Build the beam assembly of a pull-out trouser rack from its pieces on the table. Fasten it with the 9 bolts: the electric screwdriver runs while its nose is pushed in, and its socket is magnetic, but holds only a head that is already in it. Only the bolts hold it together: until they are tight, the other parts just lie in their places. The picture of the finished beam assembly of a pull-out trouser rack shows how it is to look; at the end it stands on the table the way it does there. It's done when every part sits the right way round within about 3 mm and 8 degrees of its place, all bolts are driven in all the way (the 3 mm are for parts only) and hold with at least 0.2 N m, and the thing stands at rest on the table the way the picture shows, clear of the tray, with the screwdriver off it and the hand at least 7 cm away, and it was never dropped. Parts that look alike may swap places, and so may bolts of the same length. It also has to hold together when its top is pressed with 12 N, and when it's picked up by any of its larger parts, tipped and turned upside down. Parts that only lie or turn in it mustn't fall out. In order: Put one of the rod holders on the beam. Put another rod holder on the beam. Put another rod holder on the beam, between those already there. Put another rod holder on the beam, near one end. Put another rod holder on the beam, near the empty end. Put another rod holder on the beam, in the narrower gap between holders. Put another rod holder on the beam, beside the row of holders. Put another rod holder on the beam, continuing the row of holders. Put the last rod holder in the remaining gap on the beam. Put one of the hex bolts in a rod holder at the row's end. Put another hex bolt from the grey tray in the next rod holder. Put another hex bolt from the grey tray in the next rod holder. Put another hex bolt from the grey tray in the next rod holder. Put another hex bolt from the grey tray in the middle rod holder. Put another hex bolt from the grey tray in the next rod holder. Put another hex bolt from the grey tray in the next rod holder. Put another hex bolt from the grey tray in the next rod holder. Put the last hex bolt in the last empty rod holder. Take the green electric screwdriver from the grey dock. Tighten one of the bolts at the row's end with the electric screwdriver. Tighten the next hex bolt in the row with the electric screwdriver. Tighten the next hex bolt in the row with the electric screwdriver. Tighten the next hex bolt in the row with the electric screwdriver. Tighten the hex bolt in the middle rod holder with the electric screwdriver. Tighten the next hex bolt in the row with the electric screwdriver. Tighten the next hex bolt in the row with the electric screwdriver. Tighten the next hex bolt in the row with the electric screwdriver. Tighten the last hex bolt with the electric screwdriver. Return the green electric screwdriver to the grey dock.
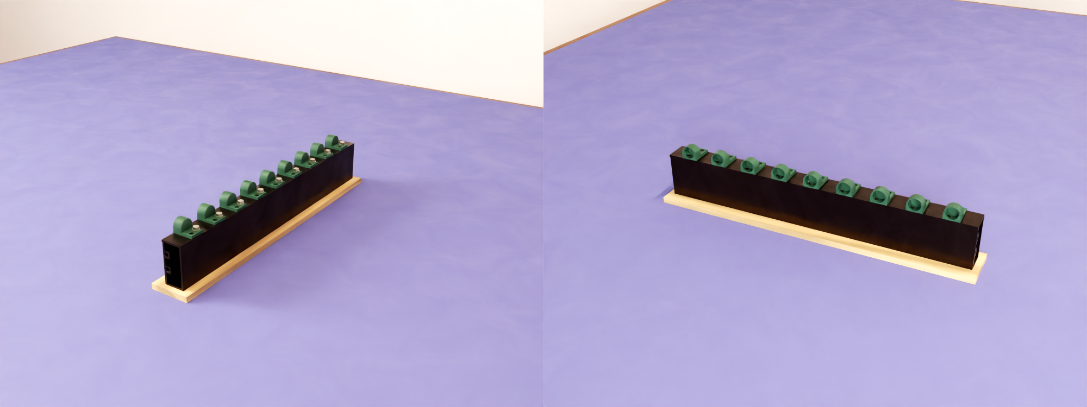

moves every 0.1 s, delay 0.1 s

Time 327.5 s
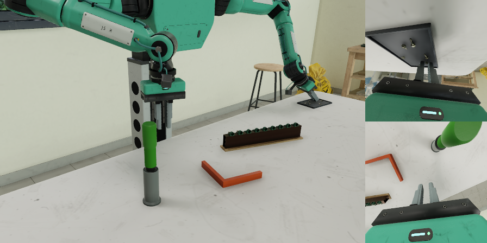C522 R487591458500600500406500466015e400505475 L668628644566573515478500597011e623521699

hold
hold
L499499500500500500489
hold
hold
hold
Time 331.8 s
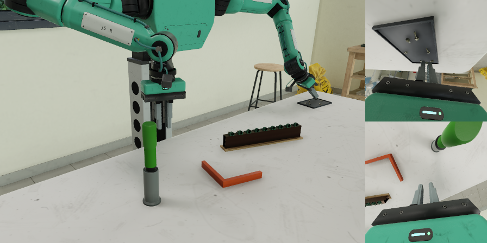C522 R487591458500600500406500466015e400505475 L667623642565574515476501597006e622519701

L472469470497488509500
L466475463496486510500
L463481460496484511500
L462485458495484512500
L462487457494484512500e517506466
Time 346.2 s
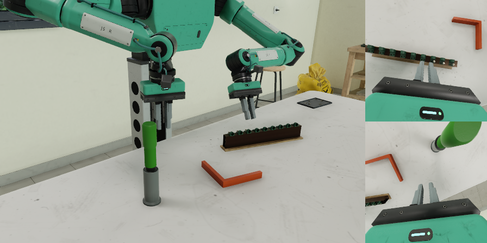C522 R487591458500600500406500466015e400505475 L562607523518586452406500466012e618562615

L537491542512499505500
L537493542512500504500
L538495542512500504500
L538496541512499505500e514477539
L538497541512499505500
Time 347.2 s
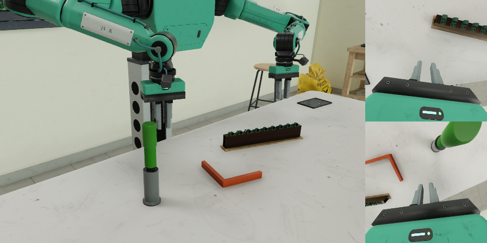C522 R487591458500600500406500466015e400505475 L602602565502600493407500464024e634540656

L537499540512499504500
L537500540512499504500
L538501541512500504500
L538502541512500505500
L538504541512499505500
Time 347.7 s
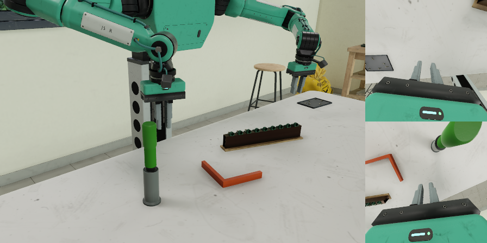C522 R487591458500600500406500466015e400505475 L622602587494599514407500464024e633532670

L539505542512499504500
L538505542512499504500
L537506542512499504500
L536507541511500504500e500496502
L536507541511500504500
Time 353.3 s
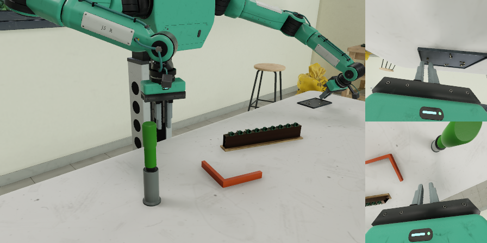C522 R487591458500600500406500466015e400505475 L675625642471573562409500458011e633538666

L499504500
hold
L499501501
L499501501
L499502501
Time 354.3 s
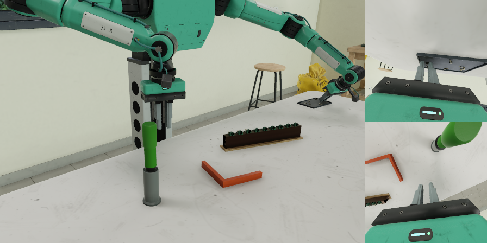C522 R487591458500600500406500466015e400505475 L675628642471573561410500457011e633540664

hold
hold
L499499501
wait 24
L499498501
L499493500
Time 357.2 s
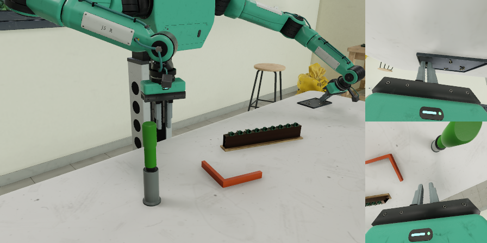C522 R487591458500600500406500466015e400505475 L675628642471573561410500457006e633540664

L498486499
L492476494498500499500
L485467486495500498500
L477466476492500497500
L469471469491501496500
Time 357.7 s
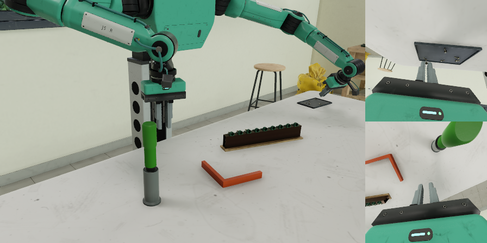C522 R487591458500600500406500466015e400505475 L672619639472576559409500458006e633535670

L465477463490501495500
L463480460489501495500e499490509
L462483459488500495500
L462486458488500495500
L462489458488501495500
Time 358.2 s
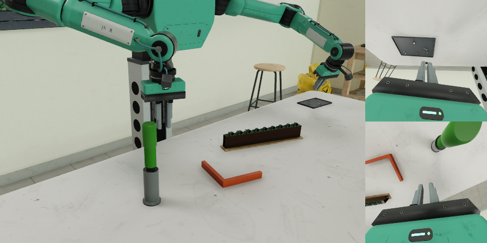C522 R487591458500600500406500466015e401504475 L654607620481588544409501459006e632529678

L462490457487501495500
L462491457487501496500
L461492458487501496500e503503489
L460494458487501495500
L459495458487501495500
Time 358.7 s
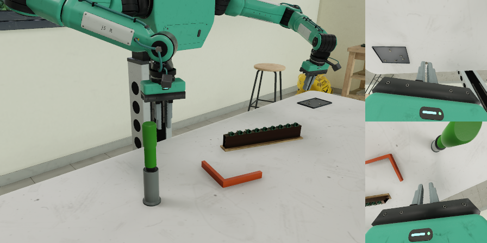C522 R487591458500600500406500466015e401505475 L635602598490597524408500461006e632530676

L459496458487501495500
L461497458487501495500
L462499458487501495500e503512472
L463500457487501495500
L463499457487501495500
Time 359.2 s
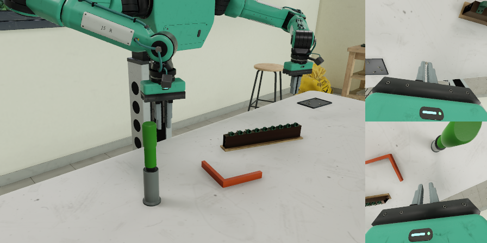C522 R487591458500600500406500466015e400505475 L614601576500600502407501462006e634535666

L463499458487501495500
L462500458487501495500
L462502458487501495500e495519460
L462503458487501495500
L463504458487502495500
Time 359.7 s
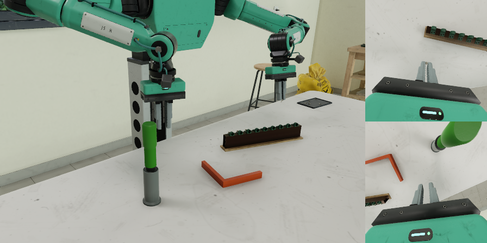C522 R487591458500600500406500466015e400505475 L594601553509597479407501464006e633545647

L463506458487501495500
L464508458487501495500
L463510459487501495500e480523461
L464512461488501496500
L469516467489501496500
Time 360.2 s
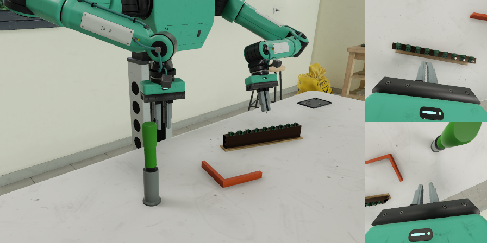C522 R487591458500600500406500466015e400505475 L575605530517589457406501465006e624557626

L476518474491501497500
L485516485494501498500
L493512494
L498507500
L500502501
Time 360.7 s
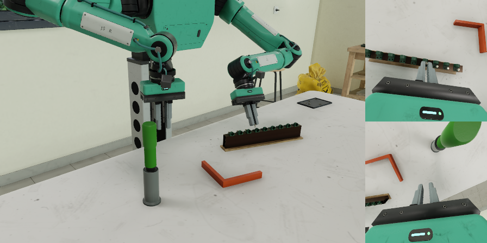C522 R487591458500600500406500466015e400505475 L564613518520582446406501466006e615567616

L501500501
hold
hold
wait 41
L499500503
L499501503
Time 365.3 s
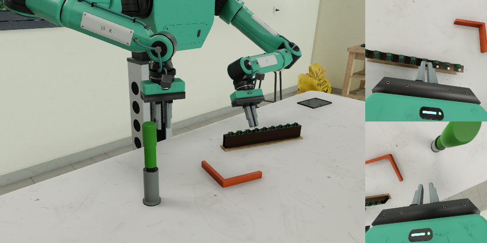C522 R487591458500600500406500466015e400505475 L564614518520582446406501466006e615567617

L499502503
L500502501e501499498
L500502501
L500502501
L500502502
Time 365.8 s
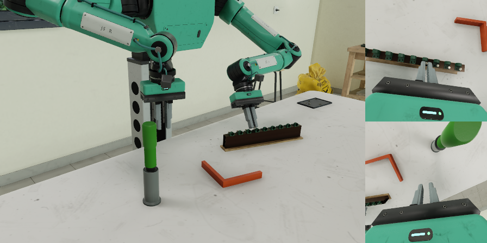C522 R487591458500600500406500466015e400505475 L563615519520582446406501466006e615567617

L500502502
hold
hold
hold
hold
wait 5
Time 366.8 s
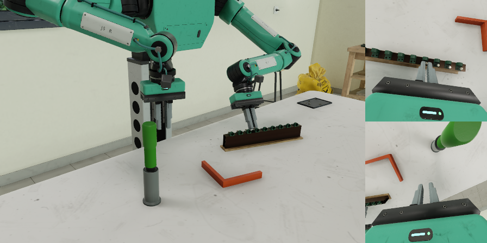C522 R487591458500600500406500466015e400505475 L563616519520582446406501466006e615568617

hold
hold
hold
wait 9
L500499501500500500514
L500499501500500500506
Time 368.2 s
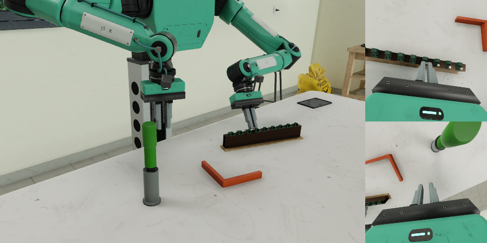C522 R487591458500600500406500466015e400505475 L563616519520582446406501466016e615568617

hold
hold
hold
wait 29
L500493501
L501486502500501500500
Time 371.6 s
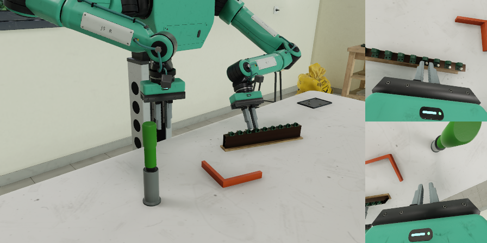C522 R487591458500600500406500466015e400505475 L563616519520582446406501466012e615568617

L509479510505505501500
L518476520510511503500e525468513
L528478530515518503500
L535483538518523503512
L537488542518526502500
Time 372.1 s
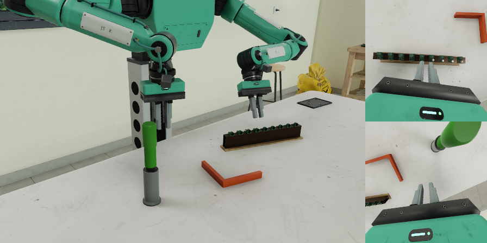C522 R487591458500600500406500466015e400505475 L572606528508590457401502485012e627552625

L537490542517526501500
L537492542515527499500
L538494541514527498500
L539496542512527497500
L541496542510527496500e507476530
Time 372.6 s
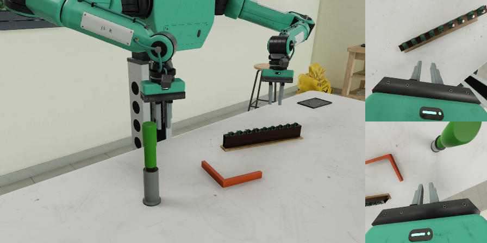C522 R487591458500600500406500466015e400505475 L589602547496598481404501529024e634538639

L542497542509527496500
L541498542508527495500
L539499542506527495500
L538500541505527494500
L539502542505527494500
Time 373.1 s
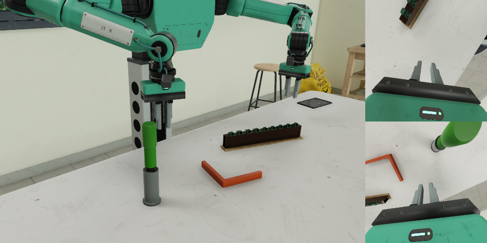C522 R487591458500600500406500466015e400505475 L611601568498600497430501571024e637528658

L540503543505527493500e495486534
L539504543504526492500
L538504543504526491500
L538506544503527489500
L539507543502527488500
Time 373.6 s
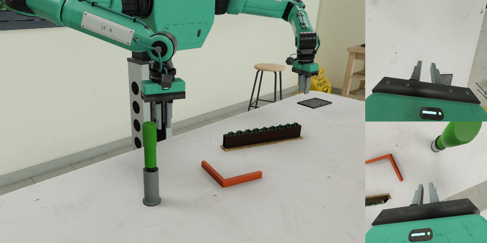C522 R487591458500600500406500466015e401504475 L632603590511599503471501596024e633522677

L539509543501526486500
L538511541500526484500
L537513539498525482500
L536515538497524481500
L533518536494523480500
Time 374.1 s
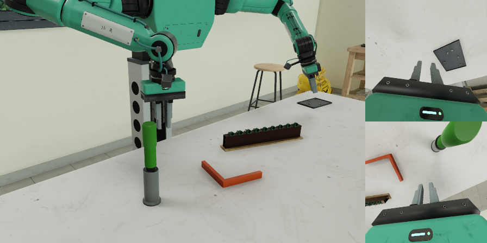C522 R487591458500600500406500466015e401504475 L653609611536593492518501598024e624517699

L530521533492522480500
L522524526492518483500
L515525518494512488500
L508521510496507493500
L503514504
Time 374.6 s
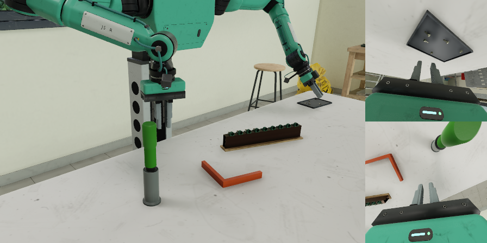C522 R487591459500600500406500466015e401504475 L667620626556576467551500586024e617514709

L500506502499501499500
hold
hold
hold
hold
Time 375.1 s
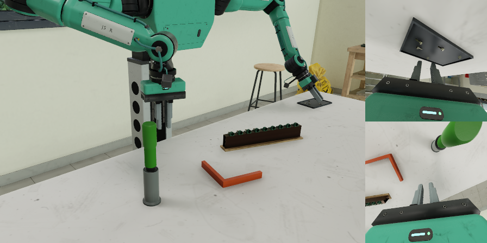C522 R487591458500600500406500466015e401504475 L668624628557574464553500585024e618515708

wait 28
L499499500500500500487
L500500500500499500500
L501501501499498499500
L501502502499497499500
L500503502500497500500
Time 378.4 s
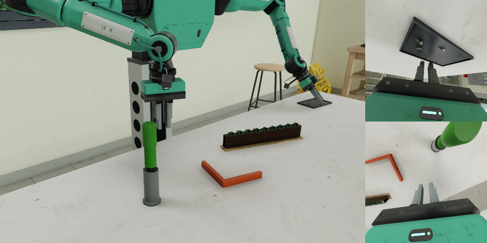C522 R487591458500600500406500466015e401504475 L668625628558573465552500586011e618515707

L500504501500497500500
L500504501
L500503501
hold
L499501500
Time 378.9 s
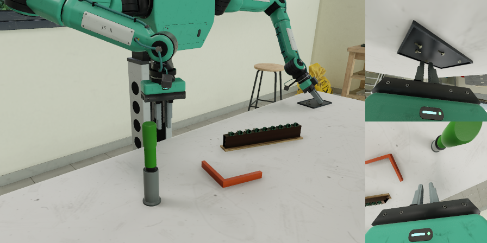C522 R487591458500600500406500466015e401504475 L669627628559573466549501587011e619517706

L499502500
L499503500
L499503500
L499502501
L499499501
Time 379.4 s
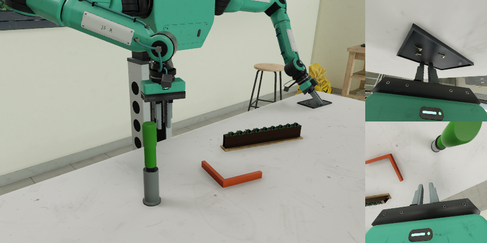C522 R487591458500600500406500466015e401504475 L669628628560573466549500587011e619517705

hold
hold
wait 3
L500499500500500500489
hold
hold
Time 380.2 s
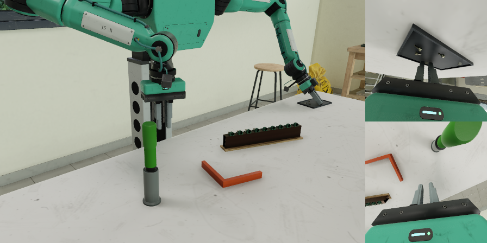C522 R487591458500600500406500466015e401504475 L669628628559573466549500587006e619517705

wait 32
L499498501
L499493501
L498485499500499500500
L492474492498496503500
L485466483495492506500
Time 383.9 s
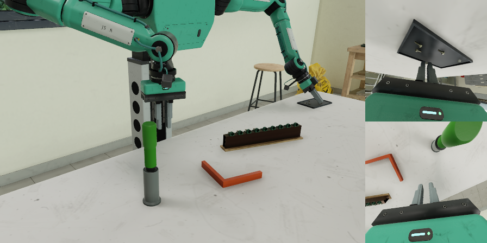C522 R487591458500600500406500466015e401504475 L669625628559573467548500588006e619516707

L475466473492487509500
L468470466490482511500
L464476462489480513500
L463481461489479514500
L462485460488479514500
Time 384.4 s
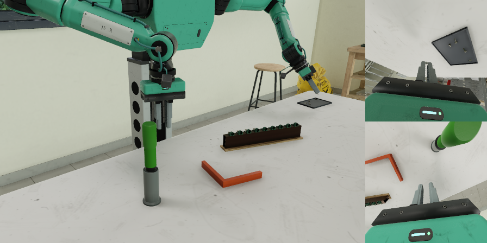C522 R487591458500600500406500466015e401504475 L655610614554579470523520595006e619515707

L462487460488478514500
L462489459488478515500
L462491459488478515500e518515464
L460493458487478515500
L459494458487478515500
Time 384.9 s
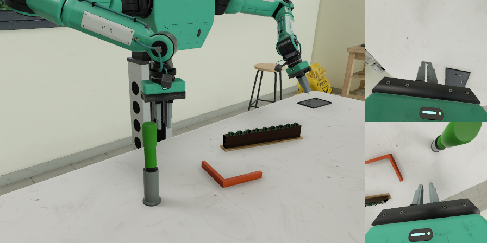C522 R487591458500600500406500466015e401504475 L635604592544586472477540589006e627522693

L458497458487478515500
L459497457487477515500e512522455
L460497457487477515500
L461497457487477516500
L461499458487478516500
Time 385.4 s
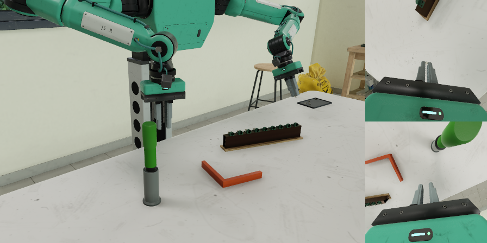C522 R487591458500600500406500466015e401504475 L612602567531589467430545555006e633536666

L461500457487477515500
L460502458487477515500e494531456
L460504458487477515500
L461505459487478515500
L462507459487478515500
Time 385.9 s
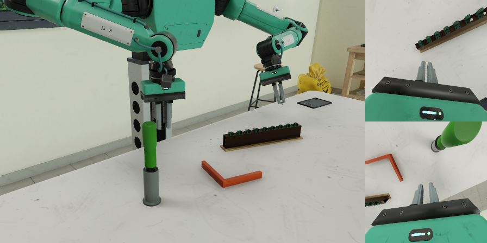C522 R487591458500600500406500466015e401505475 L593603547522588459406531516006e631549648

L463510460487478515500
L464513462488479514500e473537468
L470516469489482511500
L477518476491486509500
L487517486495492505500
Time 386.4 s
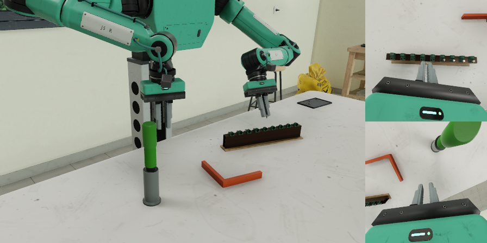C522 R487591458500600500406500466015e400504475 L574609526518584448404505474006e618569630

L494512495498497502500
L498507500499499501500
hold
hold
hold
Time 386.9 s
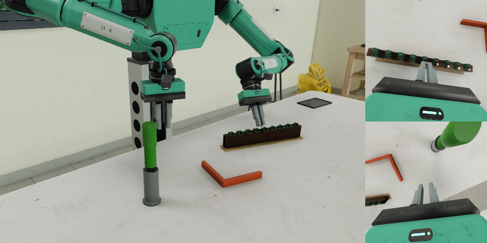C522 R487591458500600500406500466015e401504475 L570615522518582446406499466006e613575629

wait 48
L501500500
hold
L501501500
L501501500
L500502501
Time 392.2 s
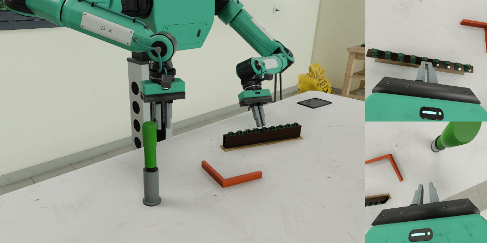C522 R487591458500600500406500466015e401504475 L571615521518582446406499467006e613575629

L500502501
L500503501
L500503501
hold
hold
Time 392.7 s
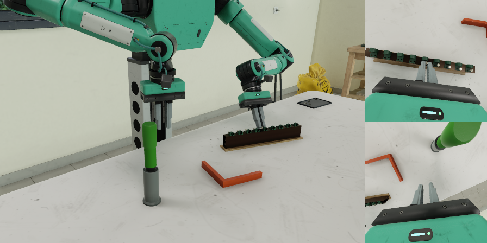C522 R487591458500600500406500466015e401504475 L571617521518582446406499467006e612575629

hold
hold
hold
hold
hold
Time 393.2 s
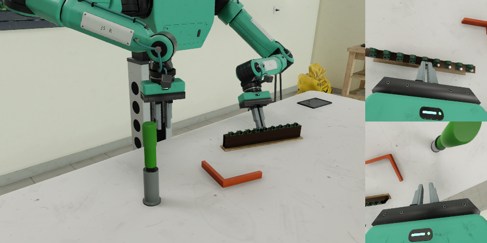C522 R487591458500600500406500466015e401504475 L571617521518582446406499467006e612575629

hold
hold
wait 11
L501499501500500500514
L501499501500500500506e502497498
hold
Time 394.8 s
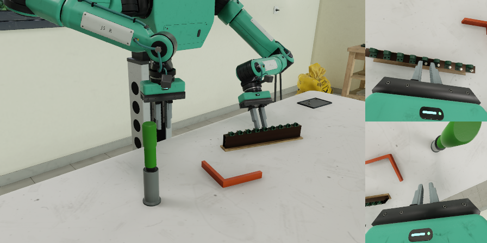C522 R487591458500600500406500466015e401504475 L571617521518582446406499467012e612575629

hold
hold
hold
hold
hold
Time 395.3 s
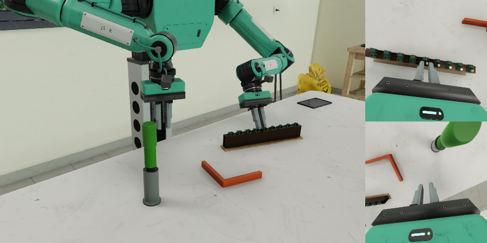C522 R487591458500600500406500466015e401504475 L571617521518582446406499467012e613575629

hold
hold
hold
hold
hold
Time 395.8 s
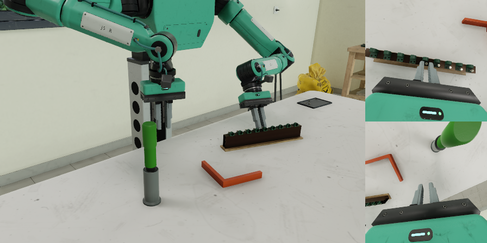C522 R487591458500600500406500466015e401504475 L571617521518582446406499467012e613575629

hold
hold
hold
hold
hold
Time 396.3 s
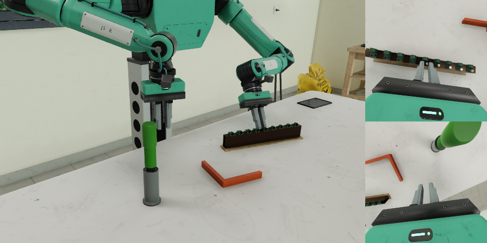C522 R487591458500600500406500466015e401504475 L571617521518582446406499467012e613575629

hold
hold
hold
hold
hold
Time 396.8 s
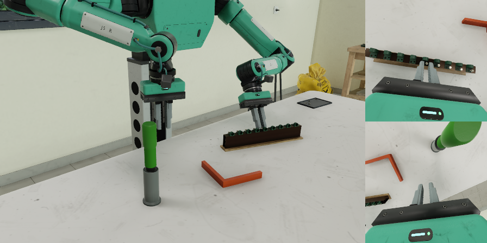C522 R487591458500600500406500466015e401504475 L571617521518582446406499467012e613575629

hold
hold
hold
hold
hold
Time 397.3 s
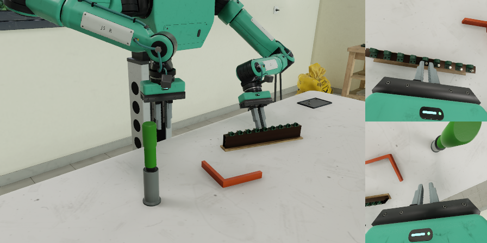C522 R487591458500600500406500466015e401504475 L571617521518582446406499467012e613575629

L499495502
L499489502
L505480508502502500500
L512473516505506501500
L521474527509511503500
